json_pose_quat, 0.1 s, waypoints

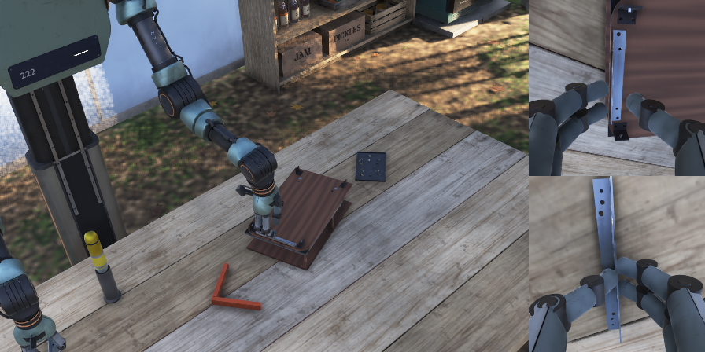R 442 -331 796, 0 -1 -100, -34 -94 1, 0, tips 0 -7 145, 12 7 146, -12 7 146. L 538 295 892, -5 14 -99, -35 92 15, 16, tips 0 17 146, 12 -16 147, -12 -16 147. Base. Camera 1497 -384 2012, -64 45 -63, 62 78 -8
{"right": {"position": [0.442, -0.331, 0.796], "rotation": [0.003, 0.985, -0.174, 0.000], "gripper": 0.000, "thumb": [0.000, -0.007, 0.145], "index": [0.012, 0.007, 0.146], "middle": [-0.012, 0.007, 0.146]}, "left": {"position": [0.538, 0.295, 0.892], "rotation": [0.014, 0.181, -0.980, -0.076], "gripper": 0.016, "thumb": [0.000, 0.017, 0.146], "index": [0.012, -0.016, 0.147], "middle": [-0.012, -0.016, 0.147]}, "base": [0.000, 0.000, 0.000]}

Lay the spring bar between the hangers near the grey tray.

{"right": {"position": [0.449, -0.337, 0.809], "rotation": [-0.003, 0.984, -0.178, -0.001], "thumb": [0.000, -0.002, 0.142], "index": [0.012, 0.002, 0.144], "middle": [-0.012, 0.002, 0.144]}, "left": {"rotation": [0.015, 0.181, -0.980, -0.078], "middle": [-0.012, -0.015, 0.146]}}
